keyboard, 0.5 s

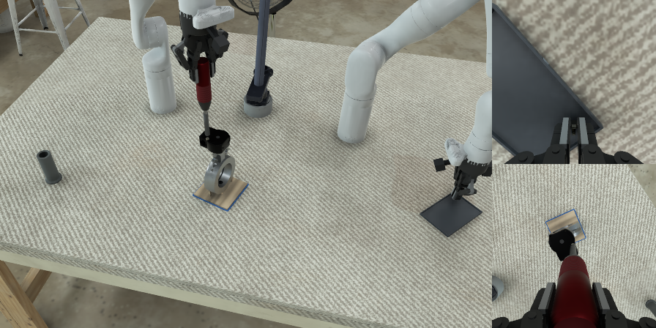R -99 572 883, 0 100 -2, -80 -1 -60, 35. L 598 953 854, 0 100 0, 10 0 100, 7. Camera 989, 0 70 71, 100 0 0

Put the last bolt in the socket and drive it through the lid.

R> x10 L> f5 z2
